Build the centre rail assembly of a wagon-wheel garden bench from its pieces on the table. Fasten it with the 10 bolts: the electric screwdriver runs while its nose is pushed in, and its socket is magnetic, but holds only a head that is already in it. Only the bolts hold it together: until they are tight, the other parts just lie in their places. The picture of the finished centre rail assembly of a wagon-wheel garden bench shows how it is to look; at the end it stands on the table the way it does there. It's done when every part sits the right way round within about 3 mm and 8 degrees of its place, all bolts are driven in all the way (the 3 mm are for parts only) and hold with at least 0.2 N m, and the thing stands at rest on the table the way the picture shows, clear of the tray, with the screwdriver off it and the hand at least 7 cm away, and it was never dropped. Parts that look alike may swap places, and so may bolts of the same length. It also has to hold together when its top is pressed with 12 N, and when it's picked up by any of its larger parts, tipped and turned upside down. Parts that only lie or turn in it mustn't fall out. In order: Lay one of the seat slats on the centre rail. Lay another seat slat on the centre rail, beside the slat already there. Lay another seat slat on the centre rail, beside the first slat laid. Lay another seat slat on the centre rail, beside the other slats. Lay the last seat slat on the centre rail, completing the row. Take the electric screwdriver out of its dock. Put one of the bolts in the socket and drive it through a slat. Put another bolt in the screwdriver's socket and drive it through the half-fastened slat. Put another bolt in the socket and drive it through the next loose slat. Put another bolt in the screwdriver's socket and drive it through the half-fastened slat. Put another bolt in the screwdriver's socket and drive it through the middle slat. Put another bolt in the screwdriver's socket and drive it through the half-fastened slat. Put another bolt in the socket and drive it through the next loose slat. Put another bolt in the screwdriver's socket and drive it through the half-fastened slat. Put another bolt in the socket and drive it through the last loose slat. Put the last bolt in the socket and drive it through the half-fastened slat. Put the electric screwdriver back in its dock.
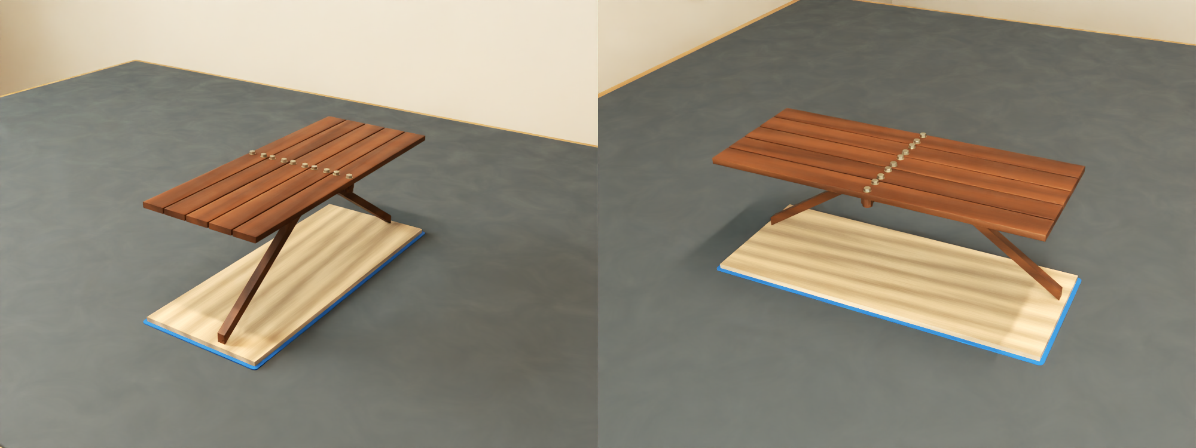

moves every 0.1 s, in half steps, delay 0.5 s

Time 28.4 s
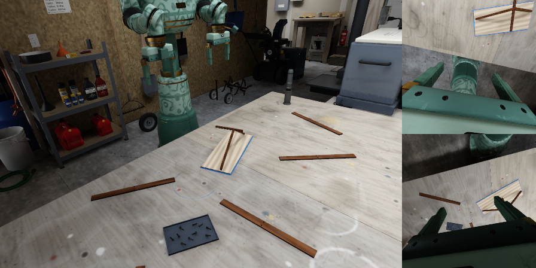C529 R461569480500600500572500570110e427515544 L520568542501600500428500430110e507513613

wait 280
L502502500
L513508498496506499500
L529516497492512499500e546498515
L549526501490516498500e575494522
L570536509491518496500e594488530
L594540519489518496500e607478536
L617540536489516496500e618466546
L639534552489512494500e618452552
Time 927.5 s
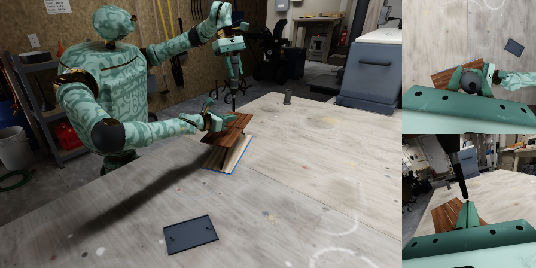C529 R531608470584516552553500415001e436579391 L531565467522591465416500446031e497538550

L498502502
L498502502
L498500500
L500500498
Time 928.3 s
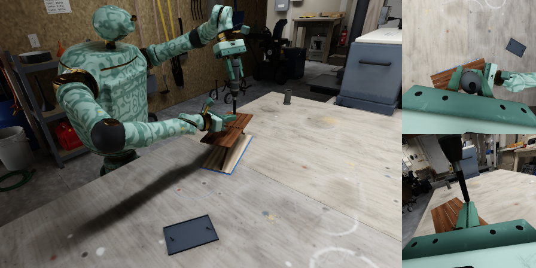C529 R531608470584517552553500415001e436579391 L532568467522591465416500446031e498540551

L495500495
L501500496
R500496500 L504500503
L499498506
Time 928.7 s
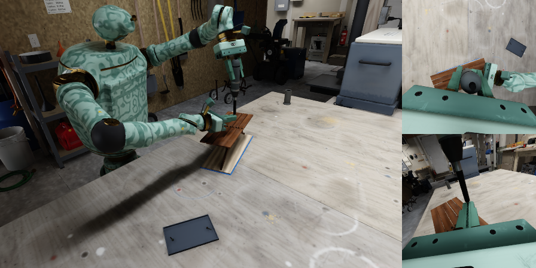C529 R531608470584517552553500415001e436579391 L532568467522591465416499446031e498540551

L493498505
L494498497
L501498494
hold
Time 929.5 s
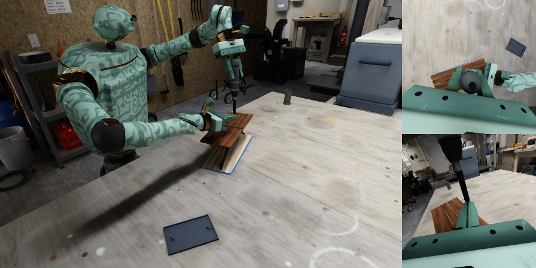C529 R531608470584516552553499415001e436579391 L532568467522591465416500446031e498540552

hold
L498498502e505520495
hold
hold
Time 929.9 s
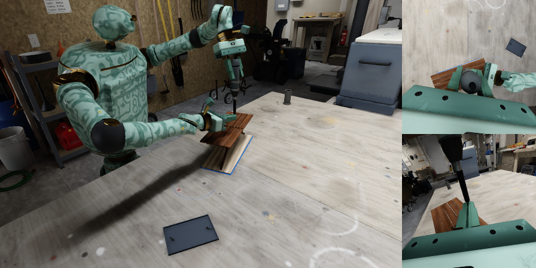C529 R531608470584516552553499415001e436579391 L532567467522591465416500446031e498540551

hold
hold
hold
hold
hold
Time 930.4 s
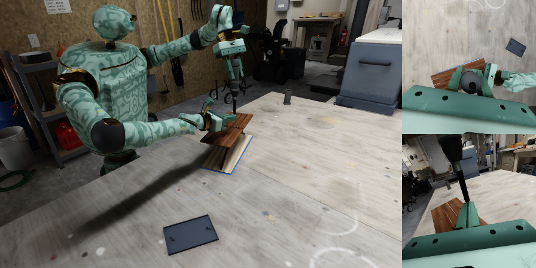C529 R531608470584516552553499415001e436579391 L532568467522591465416500446031e499542551

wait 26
L498502502
L498504502
L498504502
L498504500
L498506500
hold
hold
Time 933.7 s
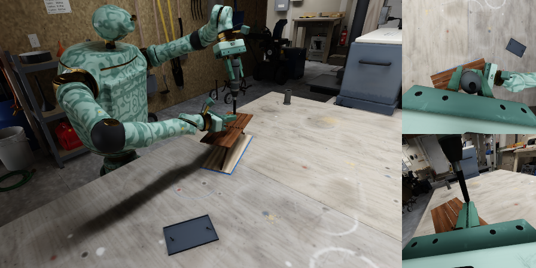C529 R531608470584517552553499415001e436579391 L532568467522591465416500446031e499543551

L498506502
hold
hold
hold
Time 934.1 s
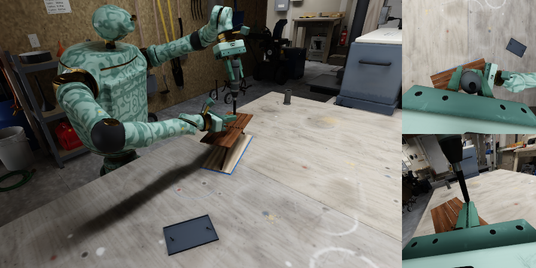C529 R531608470584517552553500415001e436579391 L532568467522591465416500446031e499543551

hold
hold
hold
hold
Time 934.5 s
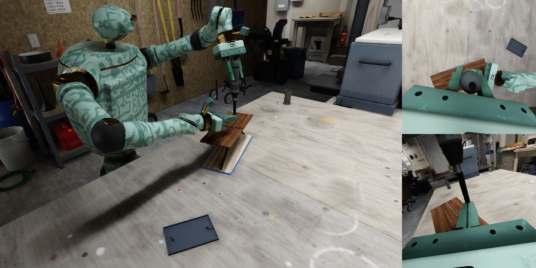C529 R531608470584517552553499415001e436579391 L532569467523591465416500446031e499543551

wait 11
L498500500
R498496502500500498514 L498498500
R498496502500500498511 L498498500
L498498500
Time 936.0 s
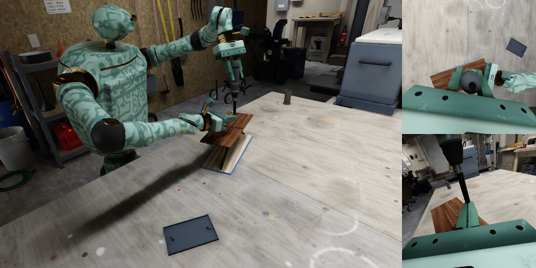C529 R531608470584517552553499415001e436579391 L532569467522591465416500446031e499543551

R498502500 L498494502
L498490502
L500484502
L500478502
L498472502
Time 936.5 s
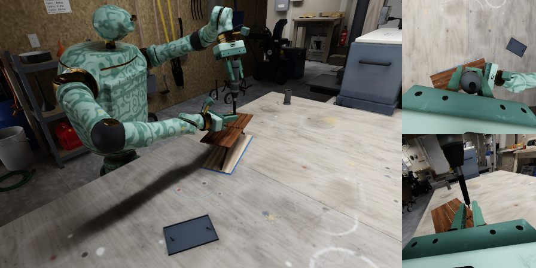C529 R531607470584516552553499415012e436579391 L532569467522591465416500446031e499543551

L496470501
L496478501
hold
hold
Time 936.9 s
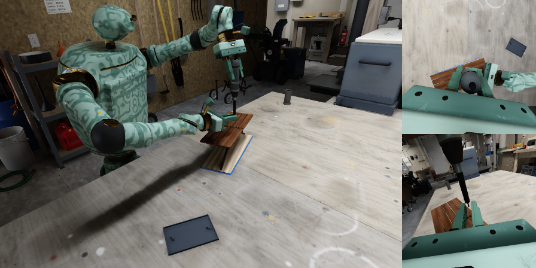C529 R531608470584516552553499415012e436580391 L532568467522591465416500446031e499543550

hold
hold
hold
hold
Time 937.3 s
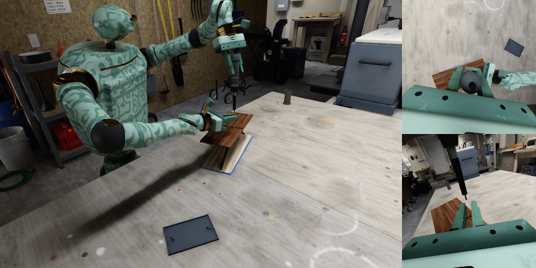C529 R531608470584516552553499415012e436580391 L532563467522591465416500446031e497540549

hold
hold
hold
hold
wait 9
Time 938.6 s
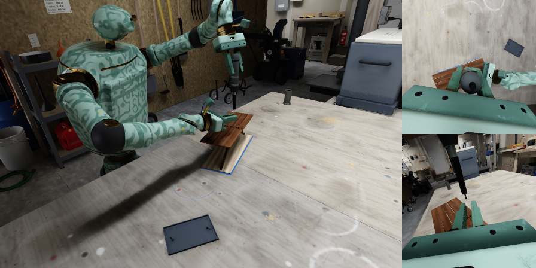C529 R531608470584516552553499415012e436580391 L532563467522591465416500446031e497540549

hold
hold
hold
hold
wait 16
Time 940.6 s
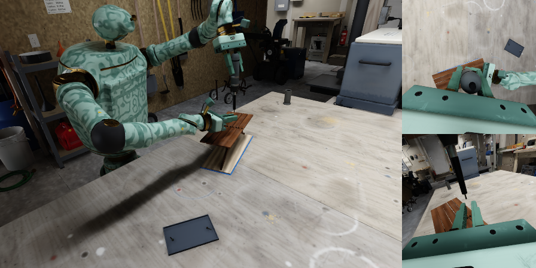C529 R531608470584516552553499415012e436580391 L532563467522591465416500446031e497540549

R496498499500500502503 L497498504
R483500491494500511500 L490504510
R468502484486500520493 L482512521
R448504482477500534500 L467522535
R436510484471500546493e512316525 L457530545
R441516499468500551500 L454534551e509522563
R455522514469500547500 L458536549
R470532517475502536500 L471540537
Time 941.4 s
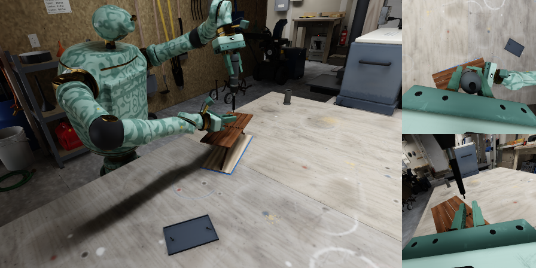C529 R529608468583522552553500415015e436576390 L531564469522591465416500446031e498540551

R485536516483502523500 L484536521
R494536513492500513500 L490532508
R498530510 L495526503
R501516504 L498516502
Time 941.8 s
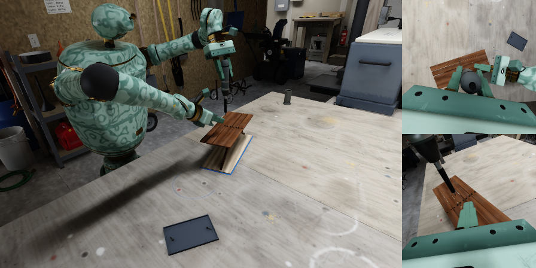C529 R517611467570555545554500416000e439543395 L522571478523591465416500446031e500543563

R500504502
hold
R498498502500500502500
hold
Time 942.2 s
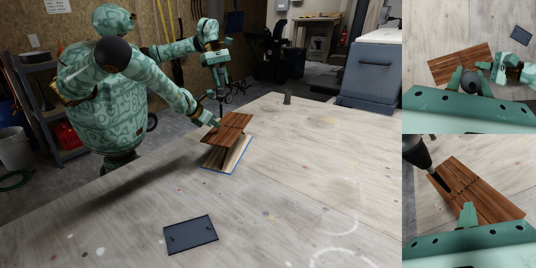C529 R514618470562569538553499415000e445530410 L519579482522591465416500446031e501548570

hold
hold
hold
hold
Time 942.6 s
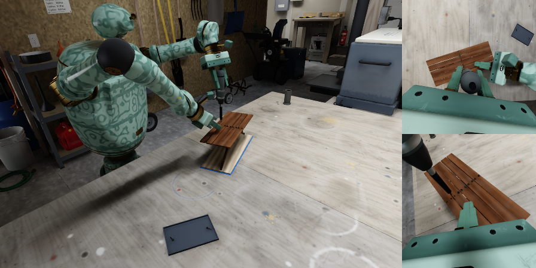C529 R514620470561569538553499415000e446531410 L519580482522591465416500446031e501550570

hold
hold
hold
hold
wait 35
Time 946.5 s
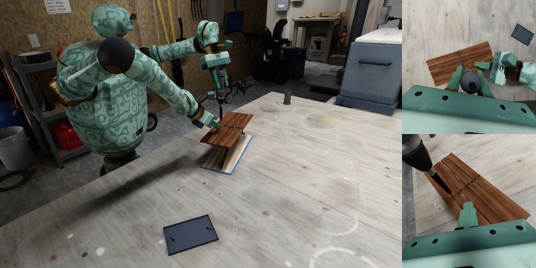C529 R515620471561570538553500415000e446531411 L520580482522591465416500446031e501550570

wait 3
L498498500
L500506500
L502512500
L500514500
L500510500
L498506500
